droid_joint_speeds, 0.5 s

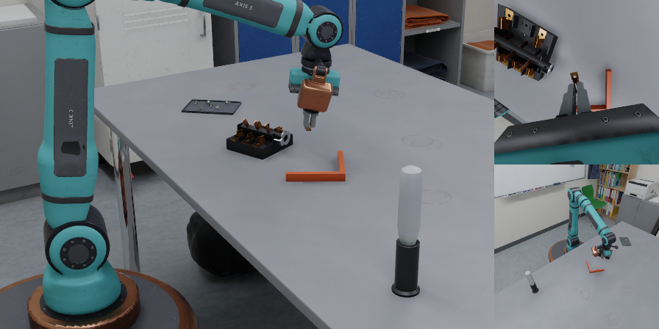R joints 45 1 110 1 75 103, 458 -398 95, -6 9 -99, 51 -85 -11, 5. Base. Camera -1161 -1178 764, 79 47 -40, 49 -87 -3

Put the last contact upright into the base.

[-0.25, -0.05, 0.06, 0.20, -0.03, 1.10, 0.95, 0.000, 0.000, 0.000]
